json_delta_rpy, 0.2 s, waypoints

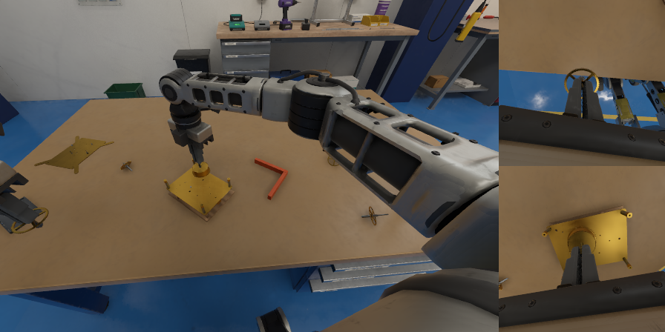R 548 -21 127, 0 0 -100, -81 -59 0, 4. L 420 300 196, 0 -1 -100, -39 -92 1, 4. Base. Head -20 45. Camera 117 -27 500, 67 -24 -71, -34 -94 0

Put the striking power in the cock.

{"right": {"position": {"x": -0.1, "y": 0.1, "z": -1.3}, "grip": 0.00}, "left": {"position": {"x": -0.1, "y": 0.0, "z": 0.1}, "grip": 0.00}, "head": {"pan": 0.1, "tilt": 0.0}}
